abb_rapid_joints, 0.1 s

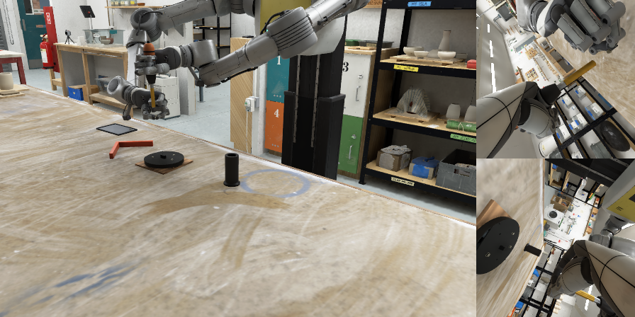R joints 58 54 -102 83 21 54 -43, 620 -114 157, 58 79 -21, -80 60 7, 0, tips 19 47 121, 19 57 124, 7 47 71, -11 45 63. L joints 72 22 -96 99 -19 -80 21, 684 -82 306, 92 38 -7, -37 93 5, 0, tips 22 -64 115, 21 -41 73, 6 -40 72, -10 -37 66. Torso joints 785. Base. Camera 1307 857 457, -69 -63 -35, -67 74 1
T_ROB_R: MoveAbsJ [58.3,54.3,-102.3,83.1,20.6,53.9,-43.4], vmax, fine, tool0;
T_ROB_R: g_MoveTo 0.0;
T_ROB_R: Set_thumb [19.1,46.9,121.2];
T_ROB_R: Set_index [19.4,57.4,123.9];
T_ROB_R: Set_middle [7.4,47.3,71.0];
T_ROB_R: Set_ring [-11.0,44.9,63.2];
T_ROB_L: MoveAbsJ [72.4,22.1,-96.0,99.1,-19.2,-80.3,21.0], vmax, fine, tool0;
T_ROB_L: g_MoveTo 0.0;
T_ROB_L: Set_thumb [22.5,-64.0,115.2];
T_ROB_L: Set_index [21.3,-40.7,72.7];
T_ROB_L: Set_middle [5.6,-39.8,72.1];
T_ROB_L: Set_ring [-10.2,-36.9,65.9];
Set_torso [784.5];
Set_base [0.0,0.0,0.0];

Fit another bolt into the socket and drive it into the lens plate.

T_ROB_R: MoveAbsJ [58.2,54.3,-102.4,83.0,20.6,53.9,-43.5], vmax, fine, tool0;
T_ROB_R: Set_thumb [19.2,49.9,120.2];
T_ROB_R: Set_index [20.3,52.3,121.0];
T_ROB_R: Set_middle [7.3,47.2,71.1];
T_ROB_R: Set_ring [-11.0,44.9,63.3];
T_ROB_L: MoveAbsJ [71.6,21.6,-96.3,98.3,-19.8,-80.2,21.5], vmax, fine, tool0;
T_ROB_L: Set_thumb [24.5,-71.1,110.5];
T_ROB_L: Set_index [22.0,-48.7,60.2];
T_ROB_L: Set_middle [5.9,-49.9,63.6];
T_ROB_L: Set_ring [-11.0,-44.9,59.4];
Set_base [0.0,-0.1,0.0];
